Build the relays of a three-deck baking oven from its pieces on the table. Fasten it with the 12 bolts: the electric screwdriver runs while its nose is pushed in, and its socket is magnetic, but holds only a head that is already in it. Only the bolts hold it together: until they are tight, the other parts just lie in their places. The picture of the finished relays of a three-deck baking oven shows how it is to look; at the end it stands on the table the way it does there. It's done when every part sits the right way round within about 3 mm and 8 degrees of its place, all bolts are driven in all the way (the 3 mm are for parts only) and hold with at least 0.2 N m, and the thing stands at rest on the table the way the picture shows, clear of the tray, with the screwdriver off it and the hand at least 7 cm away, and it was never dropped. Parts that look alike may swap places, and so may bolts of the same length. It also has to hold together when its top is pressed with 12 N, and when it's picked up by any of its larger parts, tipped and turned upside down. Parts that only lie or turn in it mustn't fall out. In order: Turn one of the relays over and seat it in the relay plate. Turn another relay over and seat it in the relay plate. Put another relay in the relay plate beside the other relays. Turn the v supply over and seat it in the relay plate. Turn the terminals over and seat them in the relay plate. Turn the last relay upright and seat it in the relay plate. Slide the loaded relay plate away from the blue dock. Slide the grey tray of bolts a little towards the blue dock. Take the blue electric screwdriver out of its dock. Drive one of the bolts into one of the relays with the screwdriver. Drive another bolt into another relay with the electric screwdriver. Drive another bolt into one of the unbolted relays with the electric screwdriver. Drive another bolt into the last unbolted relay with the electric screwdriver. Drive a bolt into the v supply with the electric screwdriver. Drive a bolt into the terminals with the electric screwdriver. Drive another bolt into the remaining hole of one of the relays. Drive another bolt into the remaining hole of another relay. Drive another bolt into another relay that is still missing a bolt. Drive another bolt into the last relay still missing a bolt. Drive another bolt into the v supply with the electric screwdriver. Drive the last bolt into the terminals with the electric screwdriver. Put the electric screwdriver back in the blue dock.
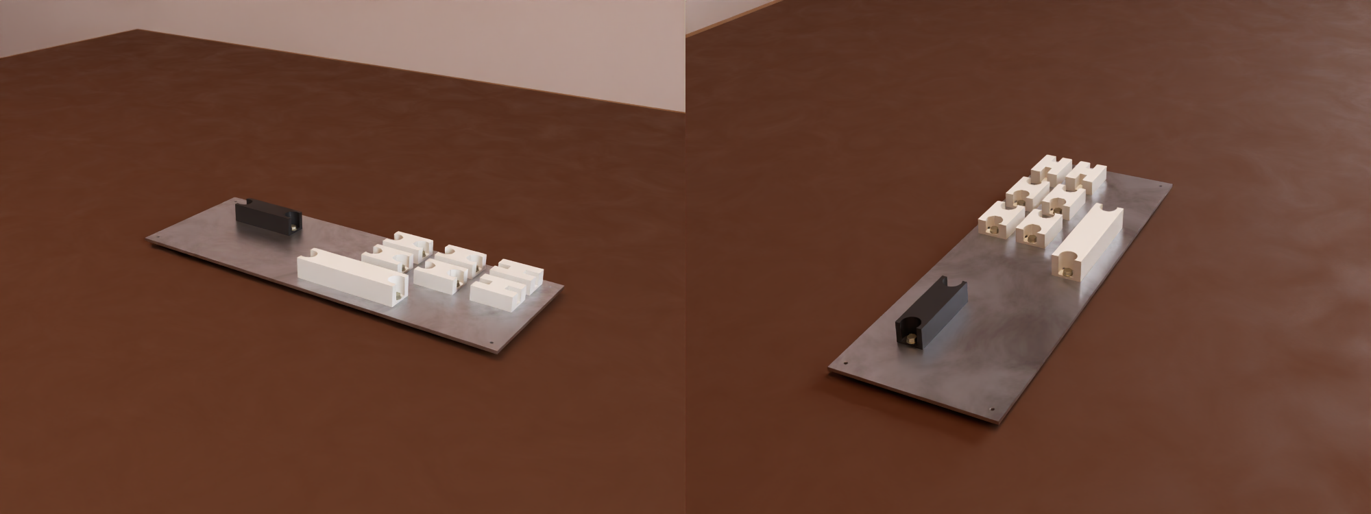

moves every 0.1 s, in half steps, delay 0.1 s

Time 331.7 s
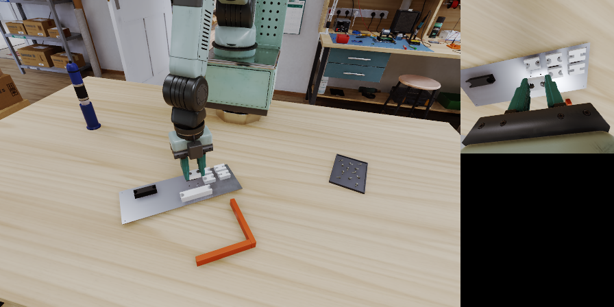C538 R479612368501600500592499539031e490479401

hold
hold
hold
R502500499500498500500
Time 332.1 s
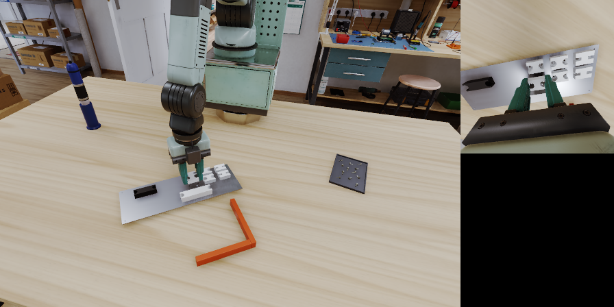C538 R479615368501600500592499539031e489482400

hold
hold
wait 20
R500502500
R502504499
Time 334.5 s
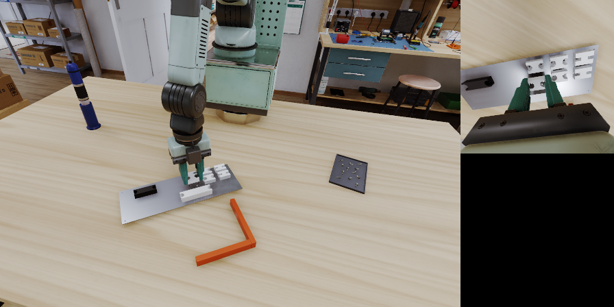C538 R479615368501600500592499540031e489482400

R502508499499500502500
R502510499
R500510500
R499508498
